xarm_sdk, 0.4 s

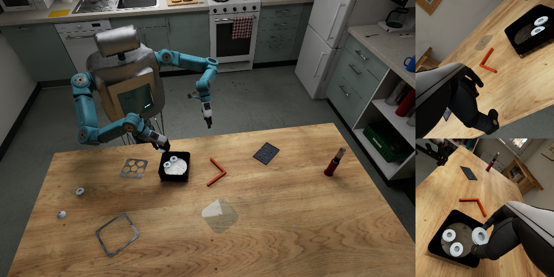R 566 -29 962, -7 5 -100, 72 69 -2, 24, tips 15 19 124, 15 72 125, 7 44 68. L 479 290 897, 0 0 -100, -96 26 0, 38, tips 15 -11 114, 15 -83 115, 6 -44 74. Base. Camera 1358 -223 1902, -58 34 -75, 53 85 -3
right.set_servo_cartesian([565.5, -29.4, 961.7, -179.0, -4.9, 133.5])
right.set_gripper_position(211)
right.move_thumb(15.1, 19.0, 124.1)
right.move_index(14.9, 71.8, 125.3)
right.move_middle(6.7, 43.8, 68.4)
left.set_servo_cartesian([479.4, 290.2, 897.5, 179.8, 0.2, -105.2])
left.set_gripper_position(335)
left.move_thumb(15.3, -10.6, 113.6)
left.move_index(14.8, -82.9, 114.9)
left.move_middle(6.2, -44.0, 74.1)
base.move(0.0, 0.0, 0.0)

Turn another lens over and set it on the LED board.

right.set_servo_cartesian([581.2, -26.6, 935.2, -181.6, -0.1, 135.0])
right.set_gripper_position(79)
right.move_thumb(15.9, 24.0, 123.3)
right.move_index(15.5, 67.6, 124.6)
right.move_middle(6.7, 43.8, 68.8)
left.set_servo_cartesian([479.4, 290.3, 897.4, 179.7, 0.2, -105.2])
left.move_thumb(14.6, -10.4, 113.8)
left.move_middle(6.2, -44.0, 74.0)
base.move(-0.1, -0.1, 0.0)
